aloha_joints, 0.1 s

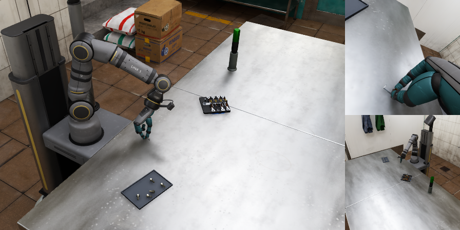R joints -42 3 -17 118 -26 85 158, 348 35 14, 18 -7 -98, -51 -86 -4, 0, tips 13 31 104, 14 46 105, 6 37 58. Torso joints 309. Base. Camera 998 -835 949, -41 68 -61, 85 52 1
[-0.741, 0.051, -0.298, 2.060, -0.449, 1.491, 2.759, 0.00, 0.013, 0.031, 0.104, 0.014, 0.046, 0.105, 0.006, 0.037, 0.058, 0.309, 0.000, 0.000, 0.000]

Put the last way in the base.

[-0.744, 0.013, -0.291, 2.018, -0.458, 1.561, 2.721, 0.00, 0.013, 0.034, 0.103, 0.014, 0.043, 0.105, 0.006, 0.037, 0.059, 0.309, 0.000, 0.000, 0.000]
